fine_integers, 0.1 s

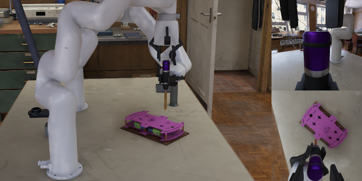R 471 28 331, 0 2 -100, -99 11 1, 45. L 476 43 220, -47 -88 -2, -88 47 0, 31. Camera 208 -1636 709, 8 95 -30, 100 -8 0
47051,2799,33083,-20900,23309,300,4517,47636,4341,21995,8476,-14159,8343,3061

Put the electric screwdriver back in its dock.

47072,2694,34083,-20919,23344,305,4518,48667,7821,22887,9008,-13867,9001,1925
